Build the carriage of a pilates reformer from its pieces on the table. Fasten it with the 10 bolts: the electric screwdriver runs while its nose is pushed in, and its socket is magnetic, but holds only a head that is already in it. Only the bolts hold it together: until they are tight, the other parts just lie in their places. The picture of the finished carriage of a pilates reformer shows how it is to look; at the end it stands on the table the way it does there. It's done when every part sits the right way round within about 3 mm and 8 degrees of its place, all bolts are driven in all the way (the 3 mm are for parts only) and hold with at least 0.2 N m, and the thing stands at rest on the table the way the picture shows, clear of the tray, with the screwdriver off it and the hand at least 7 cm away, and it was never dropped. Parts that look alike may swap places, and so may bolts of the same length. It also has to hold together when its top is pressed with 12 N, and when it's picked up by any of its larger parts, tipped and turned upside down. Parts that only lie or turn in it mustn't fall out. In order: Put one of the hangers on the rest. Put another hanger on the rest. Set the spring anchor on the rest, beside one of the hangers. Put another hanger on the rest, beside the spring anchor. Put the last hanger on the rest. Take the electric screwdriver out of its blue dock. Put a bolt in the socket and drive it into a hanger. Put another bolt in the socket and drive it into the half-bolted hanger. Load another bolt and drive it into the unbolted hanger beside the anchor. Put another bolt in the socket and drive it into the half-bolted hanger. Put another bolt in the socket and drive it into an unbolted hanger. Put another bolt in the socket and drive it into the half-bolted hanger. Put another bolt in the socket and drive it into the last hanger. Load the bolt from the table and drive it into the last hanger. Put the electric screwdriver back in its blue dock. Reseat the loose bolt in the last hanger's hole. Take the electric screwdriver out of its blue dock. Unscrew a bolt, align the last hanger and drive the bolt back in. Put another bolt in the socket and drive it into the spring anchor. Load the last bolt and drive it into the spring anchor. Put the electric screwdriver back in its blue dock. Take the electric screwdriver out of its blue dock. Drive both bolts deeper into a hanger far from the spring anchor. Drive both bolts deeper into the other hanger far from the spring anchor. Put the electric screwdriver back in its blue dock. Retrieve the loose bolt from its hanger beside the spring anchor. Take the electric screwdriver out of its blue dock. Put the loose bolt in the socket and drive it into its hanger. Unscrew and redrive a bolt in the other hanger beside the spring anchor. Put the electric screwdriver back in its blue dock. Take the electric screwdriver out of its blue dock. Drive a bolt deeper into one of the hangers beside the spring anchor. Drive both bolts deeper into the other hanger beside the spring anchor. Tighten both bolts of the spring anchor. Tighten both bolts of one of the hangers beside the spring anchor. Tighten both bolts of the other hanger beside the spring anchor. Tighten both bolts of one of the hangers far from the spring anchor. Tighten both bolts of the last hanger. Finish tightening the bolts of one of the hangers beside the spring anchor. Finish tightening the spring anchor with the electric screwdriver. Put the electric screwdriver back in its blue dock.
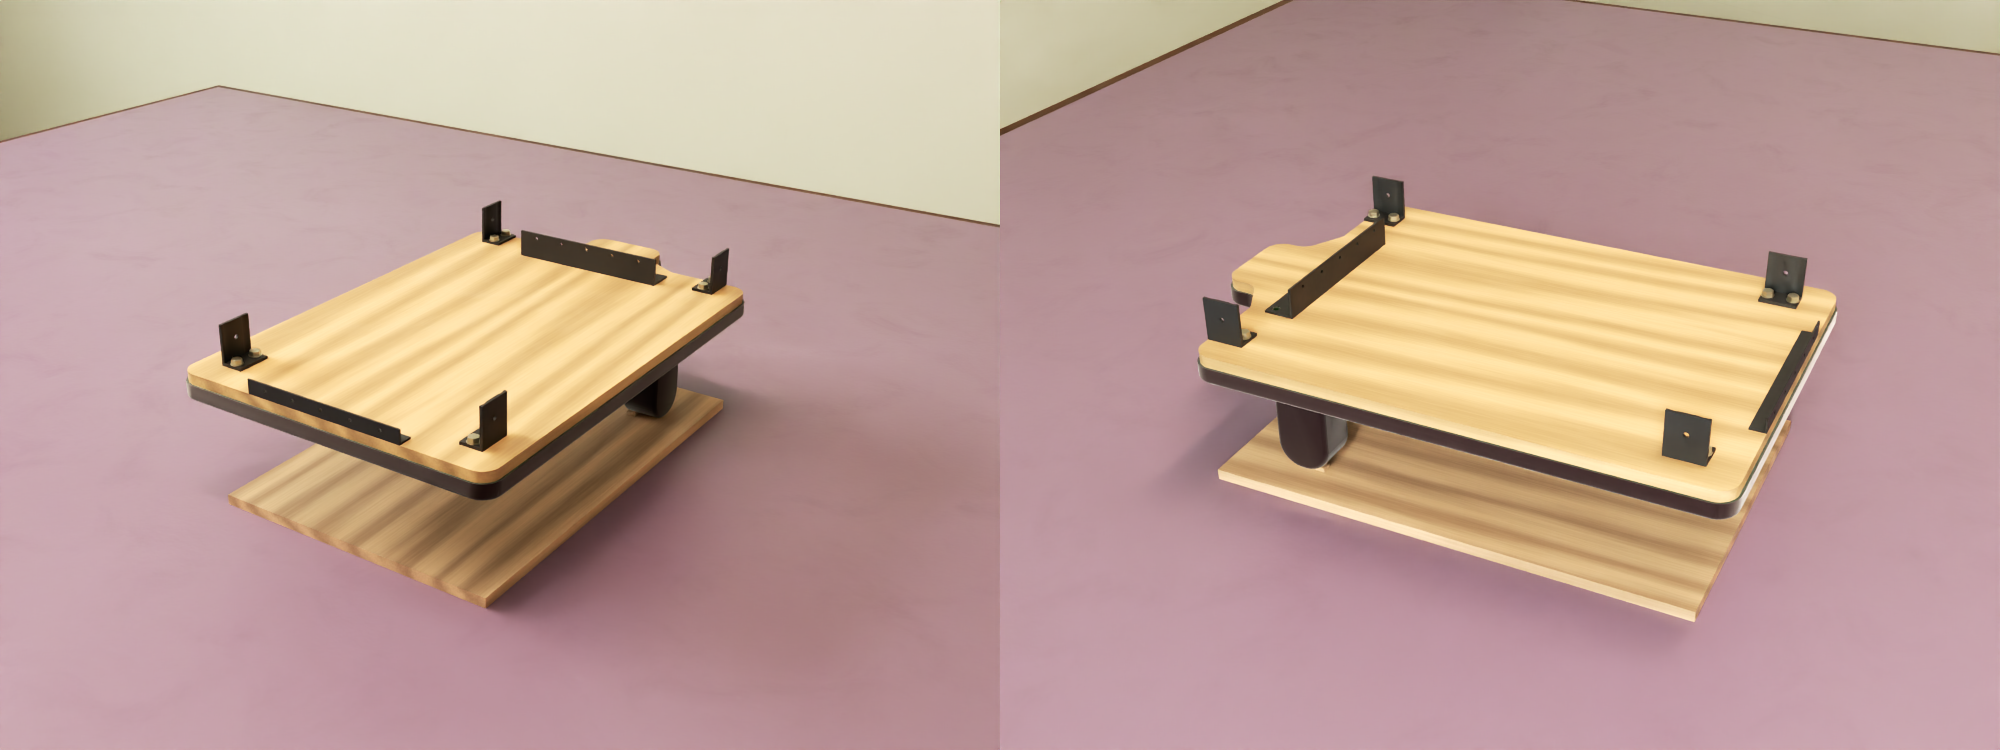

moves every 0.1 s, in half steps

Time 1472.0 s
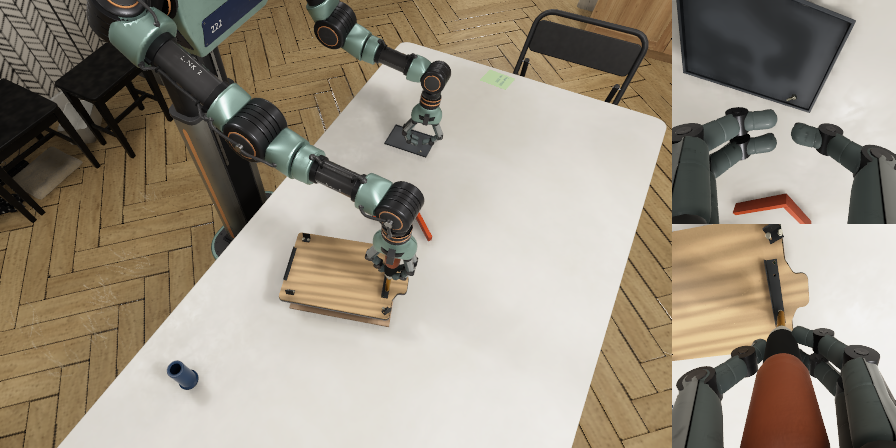C556 R521722368499600499595500470018t500478645i512515646m488512646e454653409 L554760500489599489597508478011t500515629i512486631m488487631e490681540

R494490502
R494490502
R496490501
R497488502
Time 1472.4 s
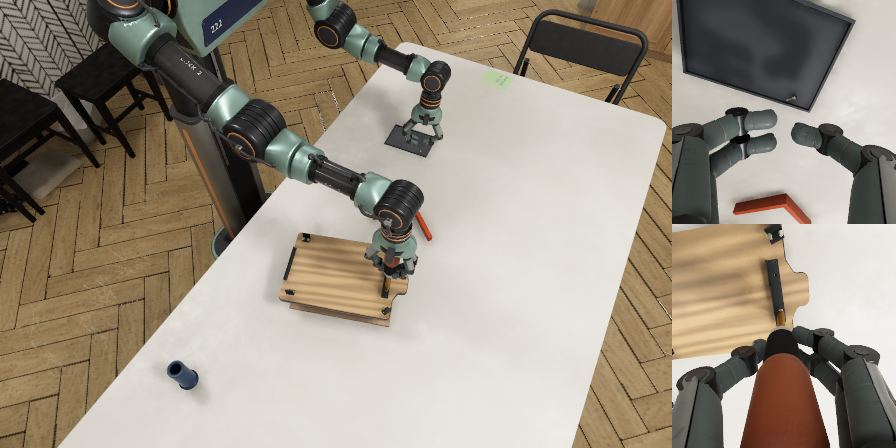C556 R521721368499600499595500470018t500478645i512515646m488512646e453653410 L554760500489599489597508478011t500515629i512486631m488487631e490681540

R497488502
hold
hold
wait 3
R496492501
